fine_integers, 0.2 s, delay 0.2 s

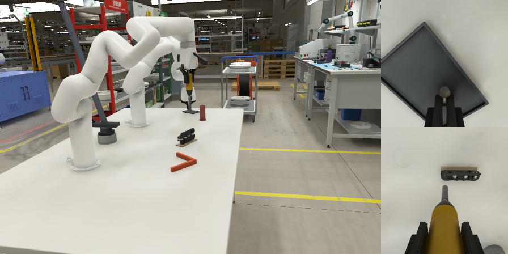R 453 67 331, 1 0 -100, -39 -92 -1, 35. L 305 729 39, 1 0 -100, -94 -35 -1, 4. Camera 764 -1432 507, -20 94 -27, 98 19 -4
45306,6742,33083,-30746,6200,-73,3492,30533,72926,3855,-25776,17900,-71,382

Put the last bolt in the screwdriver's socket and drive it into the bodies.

45308,6731,33189,-30736,6200,-77,44,31742,69306,9983,-25719,19407,-349,0
